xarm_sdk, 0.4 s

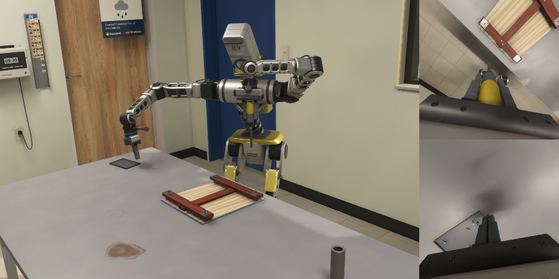R 345 -525 811, -1 17 -98, 62 77 13, 2. L 430 129 1083, 0 0 -100, 1 -100 0, 34. Base. Camera 2179 681 1529, -88 -38 -29, -38 92 -5
right.set_servo_cartesian([344.6, -525.0, 811.1, 172.4, -6.6, 142.0])
right.set_gripper_position(13)
left.set_servo_cartesian([430.4, 129.2, 1083.4, -179.8, 0.1, 0.4])
left.set_gripper_position(265)
base.move(0.0, 0.0, 0.0)

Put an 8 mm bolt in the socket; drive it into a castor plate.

right.set_servo_cartesian([361.4, -427.2, 821.4, 164.3, -16.9, 134.1])
right.set_gripper_position(0)
left.set_servo_cartesian([430.3, 43.8, 1064.2, -180.0, -0.4, 0.3])
left.set_gripper_position(0)
